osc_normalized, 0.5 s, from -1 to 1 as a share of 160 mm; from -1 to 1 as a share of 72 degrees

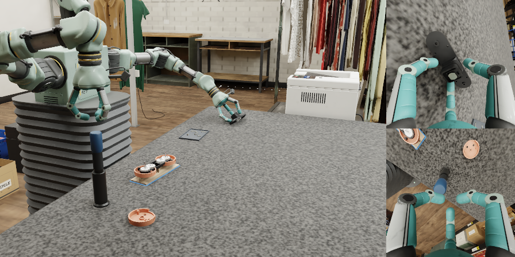R 450 -436 271, 0 0 -100, 17 -99 0, 25, tips 0 -21 133, 18 10 133, -18 10 132. L 537 591 29, 73 -12 -67, 66 -12 74, 57, tips 0 37 146, 32 -18 147, -32 -18 147. Base. Camera 1090 -1254 555, -37 88 -30, 92 39 0

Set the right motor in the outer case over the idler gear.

[0.000, 0.000, 0.000, 0.000, 0.000, 0.000, 0.65, 0.000, 0.000, 0.000, 0.000, 0.000, 0.000, 0.000, 0.000, 0.000, 0.000, 0.000, 0.000, 0.000, 0.000, 0.000, 0.36, 0.000, -0.034, 0.000, -0.044, 0.024, 0.002, 0.043, 0.025, 0.002, 0.000, 0.000, 0.000]
